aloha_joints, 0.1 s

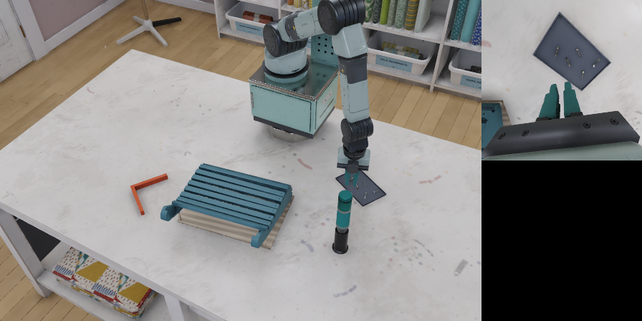R joints -58 49 -2 115 7 17 32, 234 324 71, -1 0 -100, -31 95 0, 13. Camera 1338 678 1272, -59 -41 -69, -51 85 -7
[-1.013, 0.847, -0.037, 2.009, 0.116, 0.296, 0.558, 0.14]

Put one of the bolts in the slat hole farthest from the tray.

[-1.059, 0.884, -0.022, 1.989, 0.080, 0.279, 0.527, 0.14]
